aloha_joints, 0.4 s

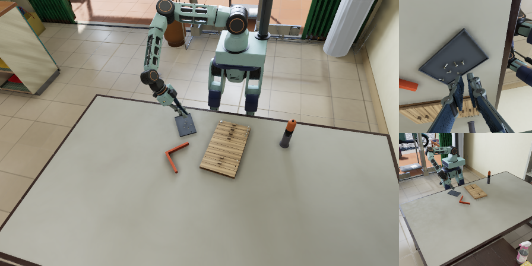R joints 85 78 63 95 -46 65 -103, 405 -223 72, -2 50 -87, -100 -5 -1, 11. Torso joints 397. Base. Camera 1201 130 1025, -57 -20 -80, -23 97 -8
[1.475, 1.362, 1.096, 1.652, -0.798, 1.135, -1.803, 0.08, 0.397, 0.000, 0.000, 0.000]

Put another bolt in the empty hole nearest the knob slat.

[1.465, 1.365, 1.090, 1.639, -0.798, 1.142, -1.804, 0.08, 0.397, 0.000, 0.000, 0.000]
